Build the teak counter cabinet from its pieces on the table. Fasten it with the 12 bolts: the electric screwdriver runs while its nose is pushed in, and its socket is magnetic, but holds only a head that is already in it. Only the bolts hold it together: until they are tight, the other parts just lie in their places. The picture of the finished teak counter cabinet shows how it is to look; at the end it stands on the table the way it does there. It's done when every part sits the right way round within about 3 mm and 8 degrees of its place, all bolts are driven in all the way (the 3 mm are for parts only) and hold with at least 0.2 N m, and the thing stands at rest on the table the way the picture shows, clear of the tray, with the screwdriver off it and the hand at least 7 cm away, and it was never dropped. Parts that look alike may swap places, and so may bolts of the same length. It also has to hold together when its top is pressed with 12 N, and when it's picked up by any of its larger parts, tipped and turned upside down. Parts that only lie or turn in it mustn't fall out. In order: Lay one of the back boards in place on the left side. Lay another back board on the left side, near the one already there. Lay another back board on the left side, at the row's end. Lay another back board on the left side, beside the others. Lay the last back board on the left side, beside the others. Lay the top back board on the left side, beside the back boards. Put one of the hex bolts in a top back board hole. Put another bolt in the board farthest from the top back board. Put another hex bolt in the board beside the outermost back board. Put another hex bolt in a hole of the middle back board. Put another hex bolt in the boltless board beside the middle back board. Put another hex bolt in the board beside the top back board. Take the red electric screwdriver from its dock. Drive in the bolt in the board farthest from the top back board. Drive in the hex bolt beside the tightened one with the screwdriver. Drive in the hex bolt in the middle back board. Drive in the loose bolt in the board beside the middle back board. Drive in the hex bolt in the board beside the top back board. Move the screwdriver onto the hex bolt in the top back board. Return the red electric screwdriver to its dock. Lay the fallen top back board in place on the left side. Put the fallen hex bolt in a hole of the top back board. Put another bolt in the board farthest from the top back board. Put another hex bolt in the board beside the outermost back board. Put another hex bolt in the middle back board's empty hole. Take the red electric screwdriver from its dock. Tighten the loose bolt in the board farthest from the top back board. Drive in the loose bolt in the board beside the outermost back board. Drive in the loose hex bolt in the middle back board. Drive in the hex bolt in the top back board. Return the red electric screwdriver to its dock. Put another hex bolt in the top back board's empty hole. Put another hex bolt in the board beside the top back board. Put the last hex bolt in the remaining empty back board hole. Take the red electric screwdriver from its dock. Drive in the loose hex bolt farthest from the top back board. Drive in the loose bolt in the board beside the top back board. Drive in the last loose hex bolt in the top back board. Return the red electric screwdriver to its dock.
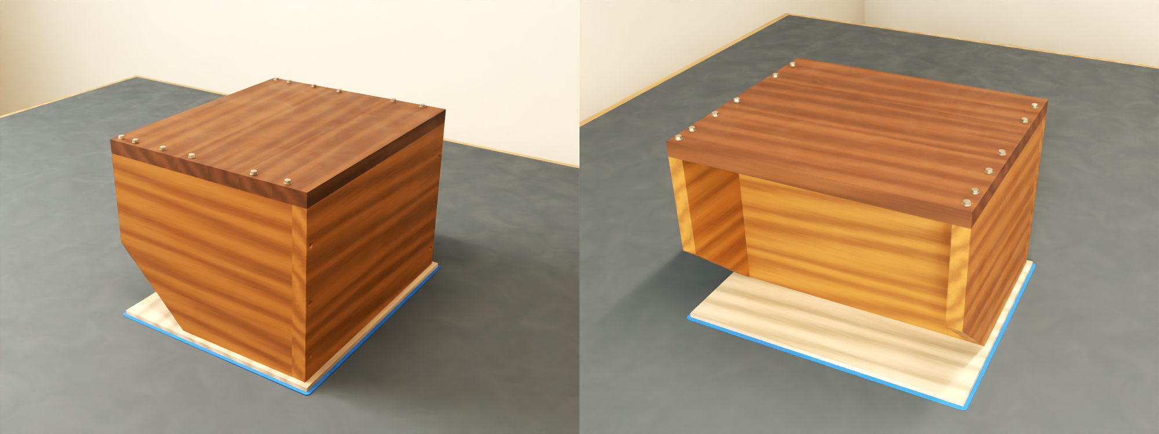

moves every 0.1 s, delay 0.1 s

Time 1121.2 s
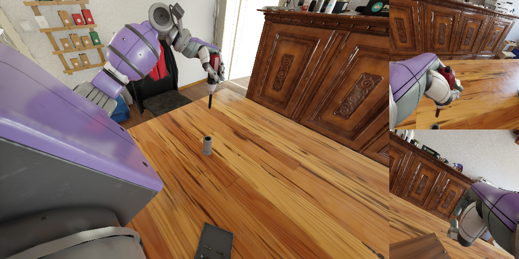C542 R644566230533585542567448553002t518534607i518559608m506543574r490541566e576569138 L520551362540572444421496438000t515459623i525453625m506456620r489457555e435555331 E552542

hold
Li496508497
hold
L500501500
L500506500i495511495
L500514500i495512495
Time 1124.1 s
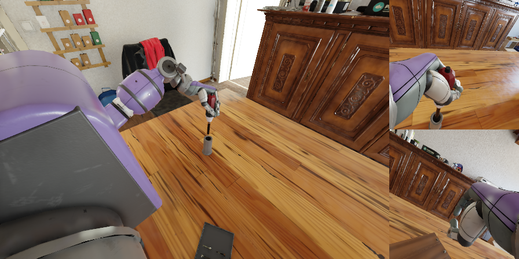C542 R644566229533585542567448553002t518534607i518559608m506543574r490541566e576569138 L519583362541572443421496438000t515459623i524454624m506456620r489457555e433572322 E552542

Li496510496
Li495511495m498513489
Li495510496
L500501500
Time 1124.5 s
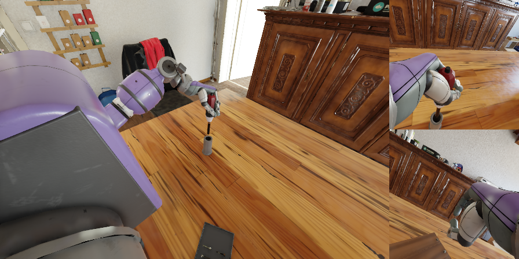C542 R644566229533585542567448553002t518534607i518559608m506543574r490541566e576569138 L519583362541572443421496438000t515459623i524452625m506456620r489457555e433572322 E552542

L500503500500499499500i496512494
L499508499
L498512499i496513494
L499516499i498514493
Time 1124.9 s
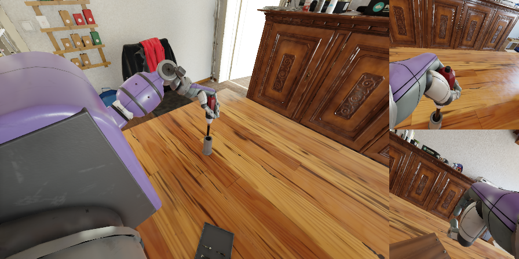C542 R644566229533585542567448553002t518534607i518559608m506543574r490541566e576569138 L519585362542571444422497438000t515459623i521452625m506456620r489457555e433573321 E552542

L500518500i497512494
L500521500i496508496m498513488
L499522500i497511495
L499522500
